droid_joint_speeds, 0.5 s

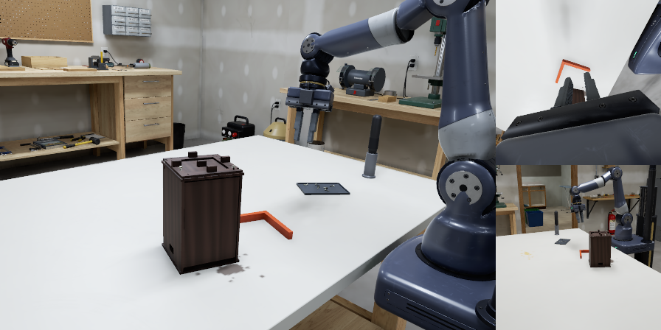R joints 4 21 84 14 81 63, 457 25 216, -9 25 -96, -94 -33 1, 24. Torso joints 405. Base. Camera -118 867 436, 64 -71 -29, -73 -68 6

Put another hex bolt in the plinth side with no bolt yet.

[0.64, 0.31, 0.01, 0.48, -0.09, -0.17, 0.78, 0.000, 0.000, 0.000, 0.000]
